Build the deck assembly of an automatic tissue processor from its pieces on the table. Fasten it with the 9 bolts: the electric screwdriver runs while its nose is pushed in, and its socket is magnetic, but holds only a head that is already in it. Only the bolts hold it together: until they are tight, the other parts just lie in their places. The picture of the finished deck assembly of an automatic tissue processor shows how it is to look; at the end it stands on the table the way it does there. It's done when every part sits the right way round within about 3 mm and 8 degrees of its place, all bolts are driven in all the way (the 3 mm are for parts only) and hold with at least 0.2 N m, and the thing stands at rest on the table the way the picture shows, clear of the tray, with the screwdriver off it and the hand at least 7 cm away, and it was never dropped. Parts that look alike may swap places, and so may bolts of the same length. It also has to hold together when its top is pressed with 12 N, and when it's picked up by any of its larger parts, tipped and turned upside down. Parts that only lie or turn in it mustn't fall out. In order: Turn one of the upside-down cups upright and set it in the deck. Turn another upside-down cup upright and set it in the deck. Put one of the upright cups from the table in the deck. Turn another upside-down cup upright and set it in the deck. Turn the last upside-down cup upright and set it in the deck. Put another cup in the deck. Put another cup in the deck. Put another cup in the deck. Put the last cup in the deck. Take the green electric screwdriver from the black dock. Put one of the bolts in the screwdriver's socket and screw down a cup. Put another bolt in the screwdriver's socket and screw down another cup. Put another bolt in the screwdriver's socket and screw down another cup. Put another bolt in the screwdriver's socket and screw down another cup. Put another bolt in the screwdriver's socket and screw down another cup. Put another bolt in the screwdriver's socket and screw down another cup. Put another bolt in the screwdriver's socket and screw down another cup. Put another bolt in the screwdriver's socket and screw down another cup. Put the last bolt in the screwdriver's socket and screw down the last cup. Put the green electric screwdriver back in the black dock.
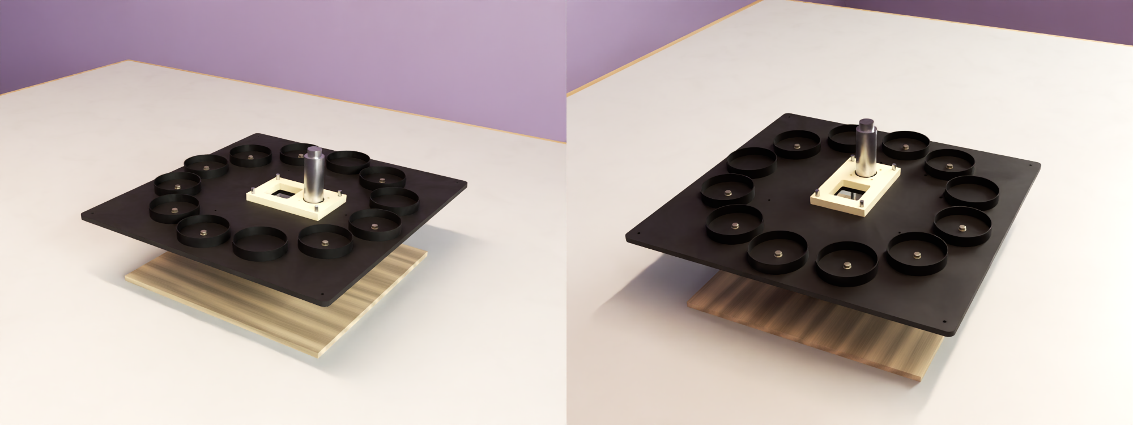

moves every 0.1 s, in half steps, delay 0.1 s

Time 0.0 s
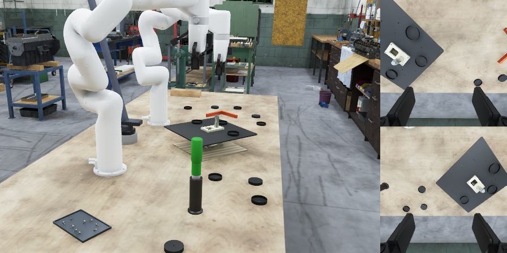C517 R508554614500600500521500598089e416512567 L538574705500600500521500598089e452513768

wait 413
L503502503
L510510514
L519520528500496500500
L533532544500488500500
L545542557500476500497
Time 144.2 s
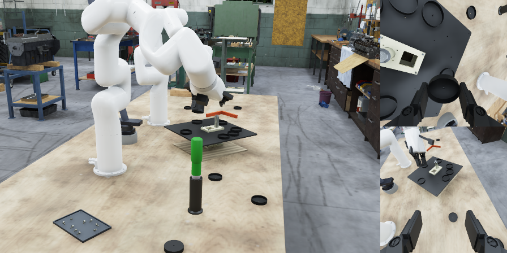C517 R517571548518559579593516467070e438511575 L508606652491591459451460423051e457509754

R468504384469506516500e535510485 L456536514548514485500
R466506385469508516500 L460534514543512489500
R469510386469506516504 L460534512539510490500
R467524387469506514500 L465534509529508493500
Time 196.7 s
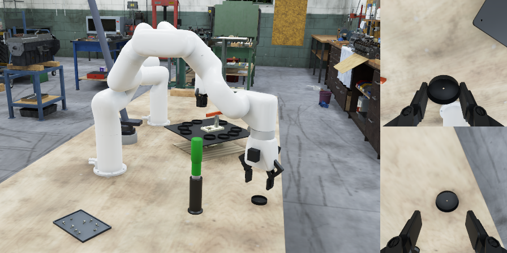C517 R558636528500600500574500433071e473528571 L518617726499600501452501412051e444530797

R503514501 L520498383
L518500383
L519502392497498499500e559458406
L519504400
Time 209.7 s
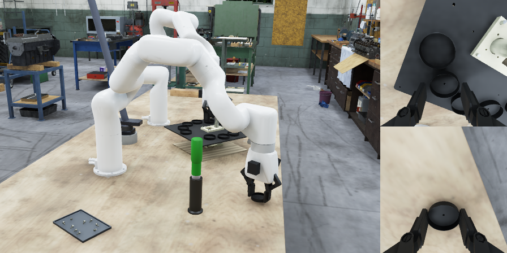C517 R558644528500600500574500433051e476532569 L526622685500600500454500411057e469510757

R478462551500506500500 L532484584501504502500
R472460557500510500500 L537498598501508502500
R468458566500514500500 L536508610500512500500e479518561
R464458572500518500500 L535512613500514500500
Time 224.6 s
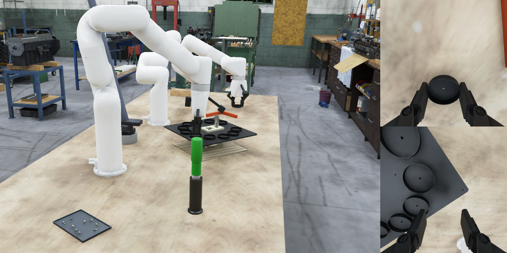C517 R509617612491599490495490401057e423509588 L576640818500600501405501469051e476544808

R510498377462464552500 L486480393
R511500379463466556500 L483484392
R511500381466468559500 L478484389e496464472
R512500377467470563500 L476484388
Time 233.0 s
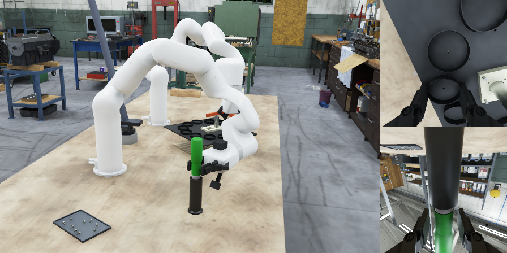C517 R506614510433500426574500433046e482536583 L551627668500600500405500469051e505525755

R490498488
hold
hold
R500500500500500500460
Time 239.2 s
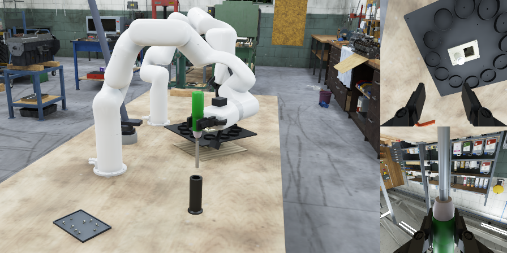C517 R505574512431505427573497431029e460518585 L539588667501600499403500478060e489517763

R507440577516524457500 L458390498501512502504e494498506
R507464582515530455500 L458390498501512502500
R505480582516534457500 L455388497503512501505e495494489
R507494582517540459500 L453388490503514501500
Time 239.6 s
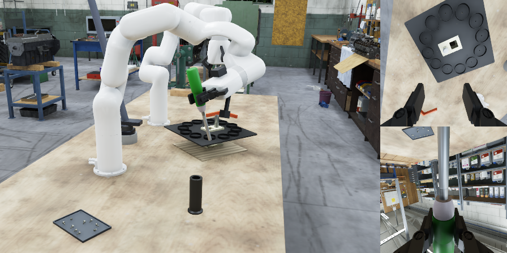C517 R506563527426533441558486420029e455515586 L531566667501600499401500486065e487516764

R505502578518542463500 L455396483503512501500
R505504555513532475500 L468426485501508502500e471482461
R504502526 L482464491e463482469
Le458484480
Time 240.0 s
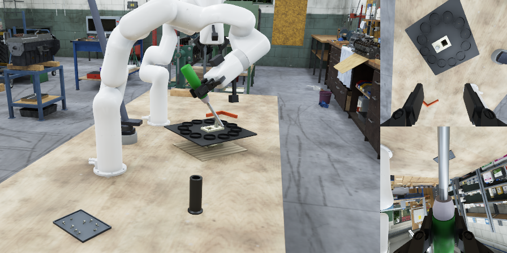C517 R507562540425553461536483408029e456516585 L523548664501600499400501493065e484514758

L500500500e459486481
R500502521504512492500 L490476486502504499500
R502506554511530482500 L480442469500508500500
R507508575516544476500 L473426439500512500500
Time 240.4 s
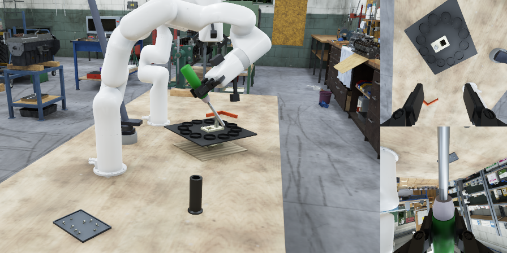C517 R507563543425557468528485405029e456516585 L522544663500600499400500494065e474511750

R510510581519550480500 L476440417500510500500
R511512582520554483500 L479466400502510499500
R512512584519554488500 L489488399500508500500
R512508584521552493500 L502508418501504502500
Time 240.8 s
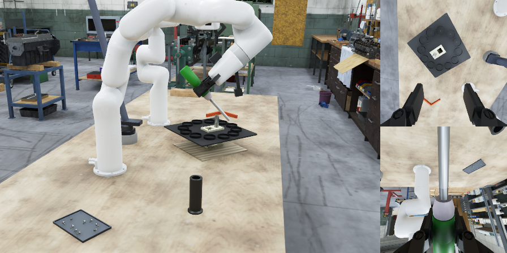C517 R509565560428570501493494400029e457516583 L517533645501600499400501502065e462514720

R510508585522554497500 L502512432
R507506584523556501500 L498518454
R508504586525554505500 L502520479500500500500
R508504586524552511500 L505514494
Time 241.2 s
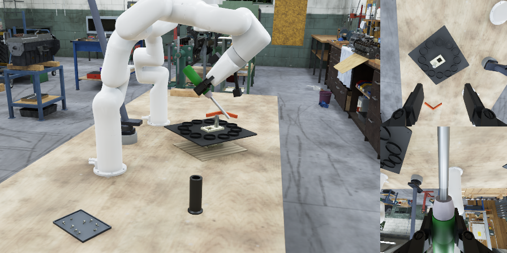C517 R510567577436568536458508410029e454515582 L517536633500600500400500503065e464520709

R509504583526550515500 L499508498
R508504581529548518500
R507502577530546522500
R507504577531544526500
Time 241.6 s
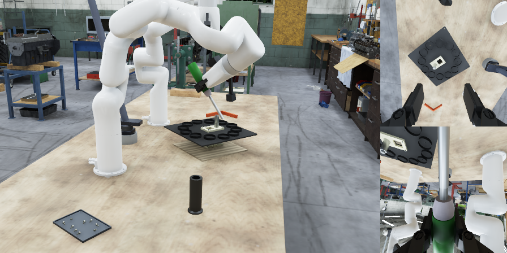C517 R512568594447552567429516431029e450514581 L517538633500600500400500504065e464519710

R508504581532540530500
R510506585533536534500
R509506589536534535500
R509504591533528532500
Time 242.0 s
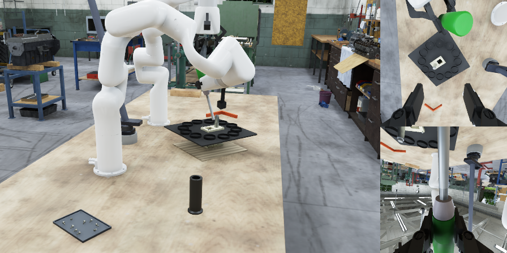C517 R513568609457528586413512453029e449513581 L517538633500600499400500504065e464519710

R510504593527520527500
R509506589519512521500
R507506575512508513500
R503506558506506506500
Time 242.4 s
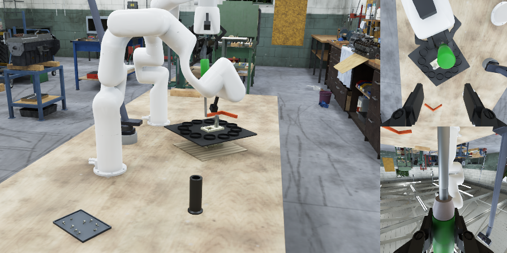C517 R516570629468502595405501468029e449513584 L517538633500600499400500504065e464519710

R502504539
R500502521501502502500
hold
hold
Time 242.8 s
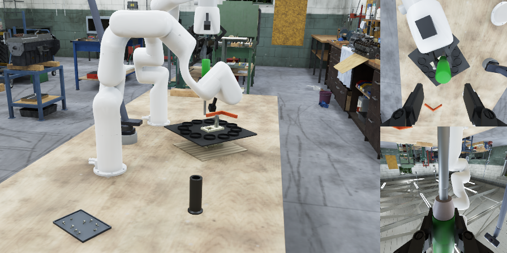C517 R516570636469500595405500469029e449513584 L517538633500600500400500504065e464519710

R500498500
hold
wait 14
L500504500
L502514499
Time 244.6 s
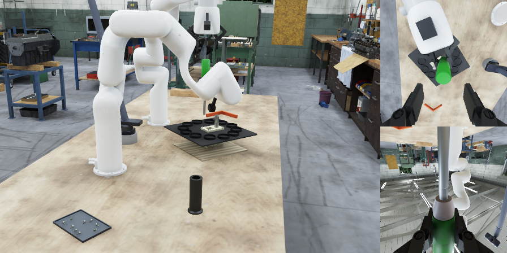C517 R516570636469500595405500469029e449513584 L517538633500600499400500504065e464519710

L502528499500500500490
L502546499
L500558500500500500485
L498566501
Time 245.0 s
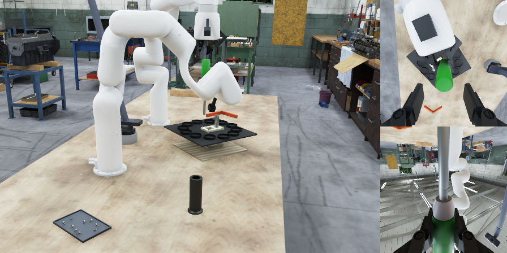C517 R516570636469500595405500469029e449513584 L517545633500600500400500504062e462518713

L496558501
L499546503
L498532501
L500520500
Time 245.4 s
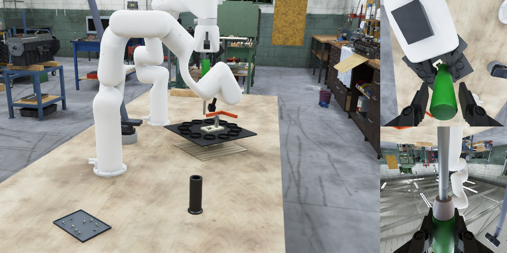C517 R516570636470500595405500470029e449513584 L517556633500600500400500504050e460515719

L500512500
hold
hold
hold
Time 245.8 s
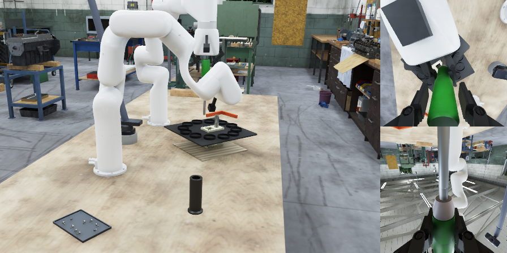C517 R516570636469500595405500469029e449513584 L517558633500600500400500504050e460514720

L500500500500500500460
L500500500500500500460
L500500500500500500460
L500500500500500500460
L500500500500500500465
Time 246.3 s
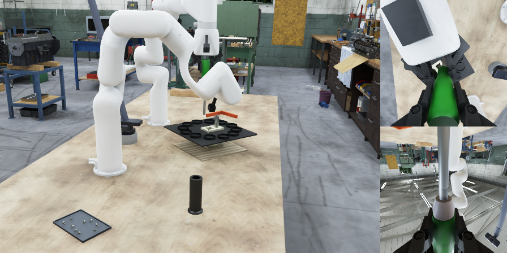C517 R516570636469500595405500469029e449513584 L517558633500600500400500504034e460514720

hold
hold
hold
hold
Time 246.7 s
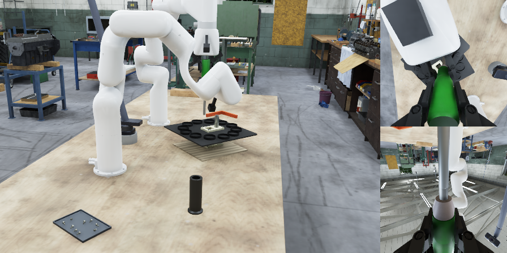C517 R516570636469500595405500469029e449513584 L517558633500600500400500504034e460514720

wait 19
R500500500500500500521
hold
hold
hold
hold
hold
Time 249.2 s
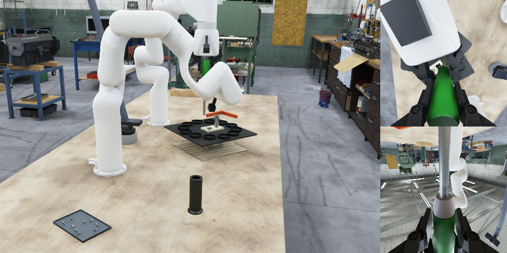C517 R516570636469500595405500469048e449513584 L517559633500600500400500504034e460514720

R501500496
R507500481
R509502462
R505508436499500498500
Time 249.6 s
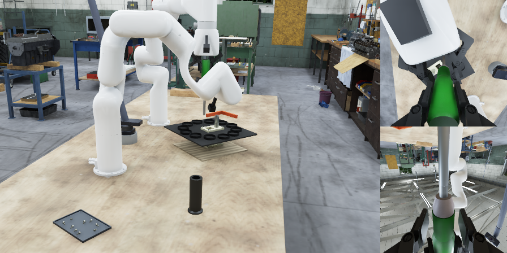C517 R517570633469500595405500469050e450513584 L517558633500600500400500504034e460514720

R491512417499500496500
R473522406495500491500
R455526403491498486505
R443528405489498478500
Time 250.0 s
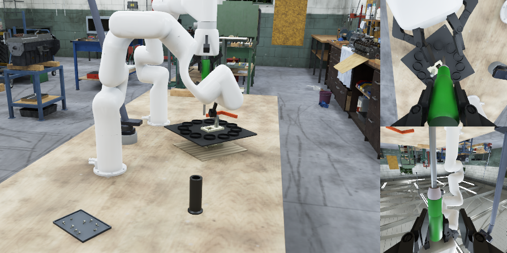C517 R513573616470503595405504470050e450514580 L517558633500600500400500504034e460514720

R437530404484496469500
R432532408480494462500
R432532408478490457500
R434534409476488455500
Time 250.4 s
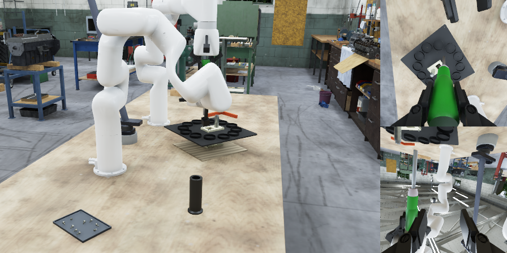C517 R502579599471518594407518468055e443512579 L517558633500600500400500504034e460514720

R434536409473486454500
R432538408474484456500
R430538411474482456500
R432536408474480456500
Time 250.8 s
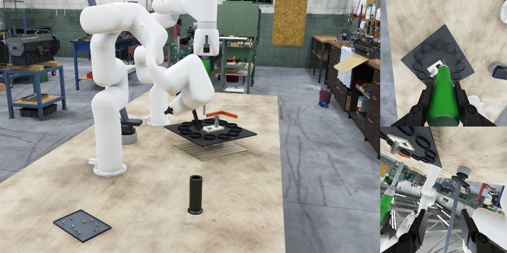C517 R487587579473544586421541454055e429510579 L517558633500600500400500504034e460514720

R434534409472478458505
R437534411471474461500
R436532409471474461503e434504510
R436534409470472463500
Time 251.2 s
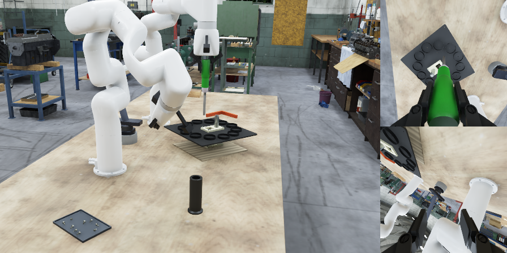C517 R475593562477564574441551438055e420509581 L517558633500600500400500504034e460514720

R433536406470472465500
R436534407469468468500
R434534408470468470500
R433532406468466470500
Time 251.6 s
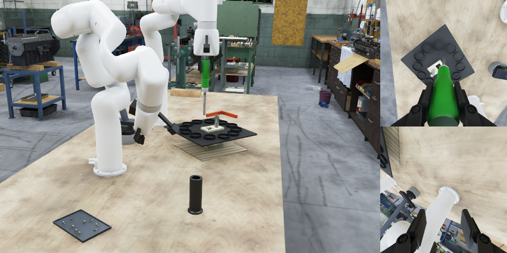C517 R461600544482581556467549419058e408511583 L517558633500600500400500504034e460514720

R432532410468466472505
R436530409467464475500
R438530408466464477500
R439530406466464479500
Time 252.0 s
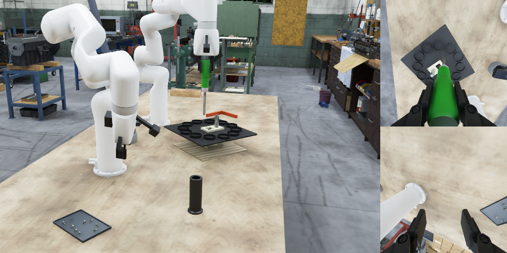C517 R446608523490594531500532405063e397515589 L517558633500600500400500504034e460514720

R437532404467466481497e466516511
R439534406469468487500
R440532408474474489500
R444528413479480492507
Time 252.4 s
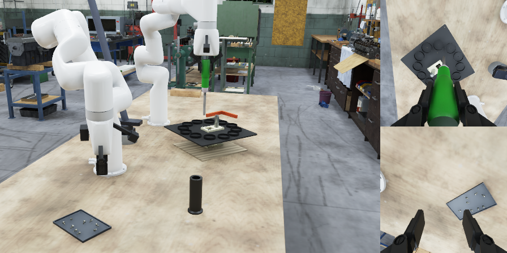C517 R435613506496599512522513403063e393517589 L517558633500600500400500504034e460514720

R449524424484486495500
R457520436489492497500
R465518448493496498500
R474512462496498499500
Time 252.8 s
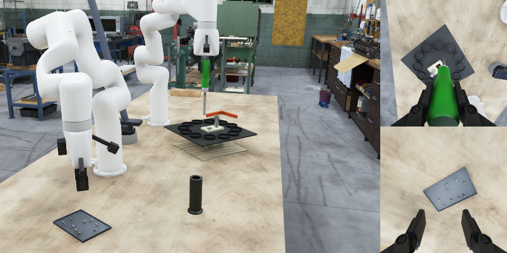C517 R423619489500600501533501406060e397515581 L517558633500600500400500504034e460514720

R482508476
R492504488
hold
hold
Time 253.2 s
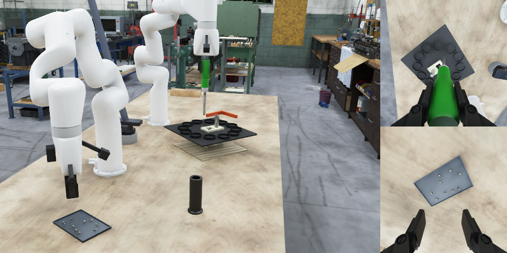C517 R420621485500600500534500406060e399514579 L517558633500600500400500504034e460514720

hold
hold
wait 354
R500504500500498500497
R503514501500492500500
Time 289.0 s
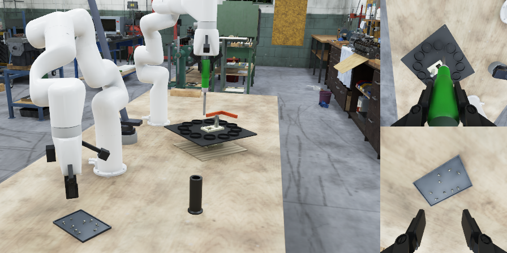C517 R420621485500600500534500406059e399514579 L517558633500600500400500504034e460514720

R507524502500480500486
R509530501498464501500
R509534501496448501480e478512484
R511540503496436501500
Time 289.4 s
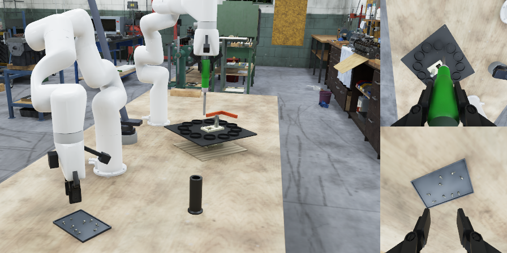C517 R421626485500600499550500414043e399515577 L517558633500600500400500504034e460514720

R513540500496430501478
R512538498496428501500
R509538501497430503485
R509534501497436503500
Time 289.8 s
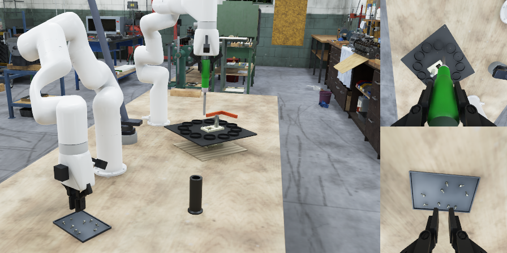C517 R424635485499600497588499453011e391519571 L517558633500600500400500504034e460514720

R509532501497446503500
R506532498496458501500
R504534501498470501500
R501528502
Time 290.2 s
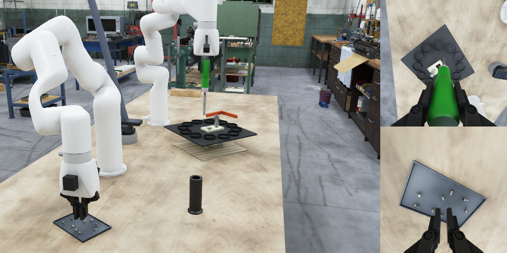C517 R425641486500600495598500482010e388522568 L517558633500600500400500504034e460514720

R500516500498496501500
R500508500
hold
hold
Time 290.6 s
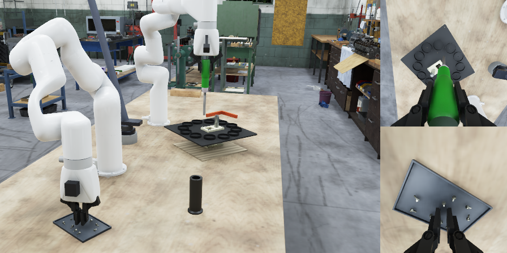C517 R425644486499600494599500485010e387523565 L517558633500600500400500504034e460514720

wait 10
R500502500
R500504500
R500506500
R500506500
